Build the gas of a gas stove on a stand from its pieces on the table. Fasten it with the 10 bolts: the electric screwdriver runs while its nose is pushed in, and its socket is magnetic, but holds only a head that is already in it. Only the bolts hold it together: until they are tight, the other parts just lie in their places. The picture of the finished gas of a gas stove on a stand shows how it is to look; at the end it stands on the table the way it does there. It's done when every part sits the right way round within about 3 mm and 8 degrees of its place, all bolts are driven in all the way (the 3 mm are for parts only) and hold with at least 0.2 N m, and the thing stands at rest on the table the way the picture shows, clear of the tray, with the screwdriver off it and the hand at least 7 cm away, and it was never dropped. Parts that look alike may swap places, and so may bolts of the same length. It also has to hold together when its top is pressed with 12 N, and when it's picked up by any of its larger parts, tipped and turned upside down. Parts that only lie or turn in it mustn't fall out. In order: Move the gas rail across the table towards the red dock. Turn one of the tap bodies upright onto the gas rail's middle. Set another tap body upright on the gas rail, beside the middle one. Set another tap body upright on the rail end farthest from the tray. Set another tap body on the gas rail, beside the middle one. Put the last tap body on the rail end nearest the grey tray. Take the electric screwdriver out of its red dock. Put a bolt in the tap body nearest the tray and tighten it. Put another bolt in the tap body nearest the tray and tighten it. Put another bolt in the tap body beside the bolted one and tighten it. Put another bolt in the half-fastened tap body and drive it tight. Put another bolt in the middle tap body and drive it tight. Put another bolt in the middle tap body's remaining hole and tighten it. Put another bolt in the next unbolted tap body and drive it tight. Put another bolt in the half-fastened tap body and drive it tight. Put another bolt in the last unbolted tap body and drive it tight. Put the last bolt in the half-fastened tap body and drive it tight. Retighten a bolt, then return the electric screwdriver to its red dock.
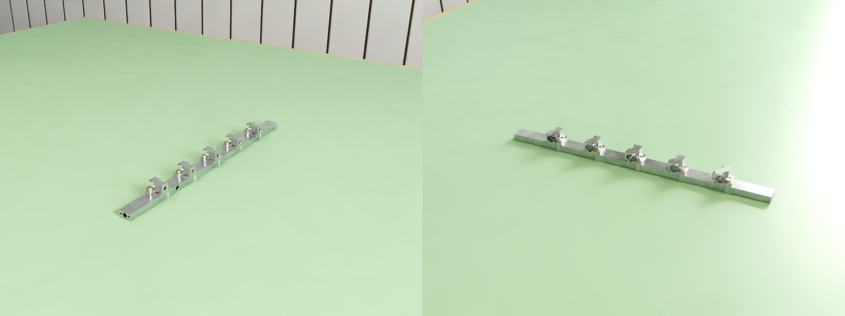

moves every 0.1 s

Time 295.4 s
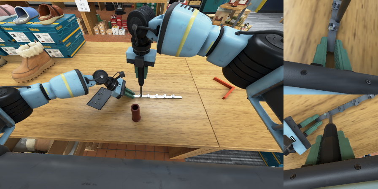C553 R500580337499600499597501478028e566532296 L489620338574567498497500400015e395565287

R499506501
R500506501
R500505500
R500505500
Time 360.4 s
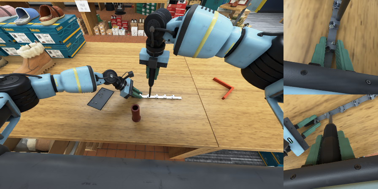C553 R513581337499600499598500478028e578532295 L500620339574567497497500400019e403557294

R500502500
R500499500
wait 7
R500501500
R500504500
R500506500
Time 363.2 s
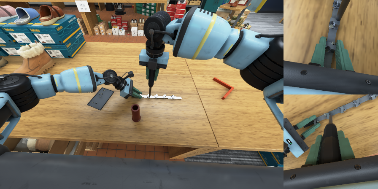C553 R513582337499600499598500478028e578532295 L500620339574567498497500400019e403557294

R500507500
hold
hold
hold
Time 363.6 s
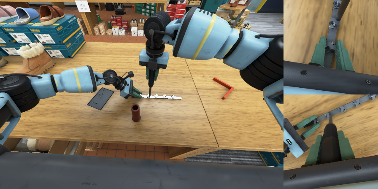C553 R513583337499600499598500478028e578532295 L500620339574567498497500400019e403557294

hold
hold
hold
hold
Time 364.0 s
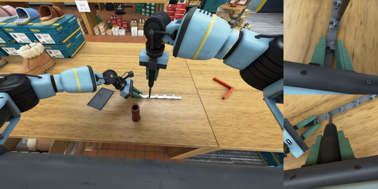C553 R513583337499600499598500478028e578533295 L500620339574567498497500400019e403557294

R500507500
hold
hold
hold
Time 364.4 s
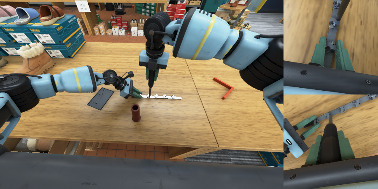C553 R513583337499600499598500478028e578533295 L500620339574567498497500400019e403557294

hold
hold
hold
hold
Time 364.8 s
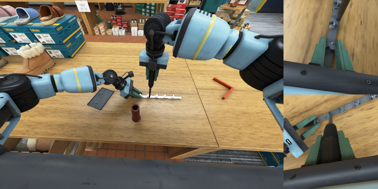C553 R513583337499600499598500479028e578533295 L500620339574567498497500400019e403557294

hold
hold
hold
hold
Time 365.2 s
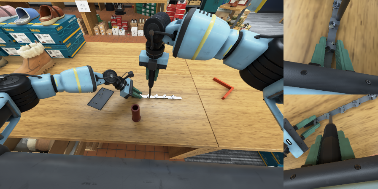C553 R513583337499600499598500478028e578533295 L500620339574567498497500400019e403557294

Re499524501
R500507500
hold
hold
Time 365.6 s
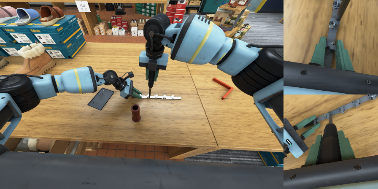C553 R513584337499600499598500478028e577539296 L500621339574567498497500400019e404558294

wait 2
R500505500
R501500500
R501495500
R500491501
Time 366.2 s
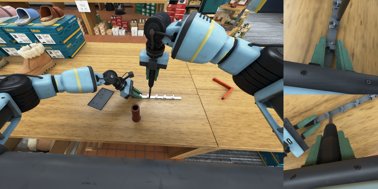C553 R513583337499600499598501478028e578538296 L500621339574567497497500400019e404557294

R500484501 L500500500500500500514
R499474500 L499502500500500500513
R500468500 L499498500
R502462500e497475498 L497490500500500501500
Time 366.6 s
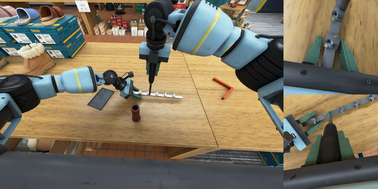C553 R513573337499600499598501478028e576533295 L500621339574567497497500400032e403558294

R506460501e501469496 L492481500499499504496e493481502
R515465503 L485472500498497509500
R521477503e511483494 L475474497496496514497
R518482504 L464477501497495516500e488460496
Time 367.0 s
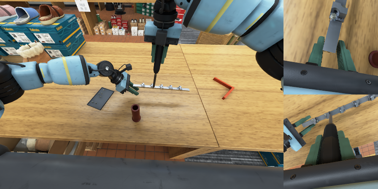C553 R518557338499600499598501478028e579521293 L494608338566575498501497400025e400543294

R513493503 L454492498496494517496
R505495502 L450494500497494516500
L447502497496495516497
L448499499497495515500e485481489
